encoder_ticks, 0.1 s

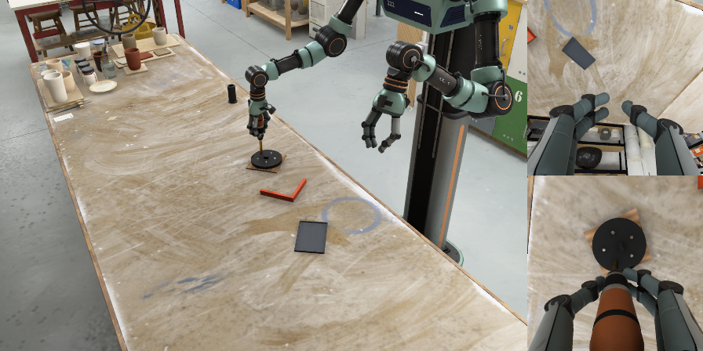R joints 23 9 58 8 -81 -29, 527 -317 127, 0 -1 -100, 91 42 0, 22, tips 0 -21 146, 12 19 146, -12 18 146. L joints 11 31 120 26 -107 -67, 500 361 406, 36 10 -93, -18 98 4, 17, tips 0 18 146, 12 -16 146, -12 -16 146. Torso joints 932. Base. Camera 1248 1256 1108, -34 -75 -57, -89 45 -6
2305,2150,2708,2140,1130,1715,22,0,-21,146,12,19,146,-12,18,146,2178,2400,3410,2343,828,1281,17,0,18,146,12,-16,146,-12,-16,146,932,0,0,2048

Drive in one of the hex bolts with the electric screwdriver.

2306,2149,2701,2141,1137,1715,7,0,6,134,12,-1,138,-12,-3,137,2180,2397,3409,2341,826,1280,17,0,18,146,12,-15,146,-12,-16,146,932,0,0,2048
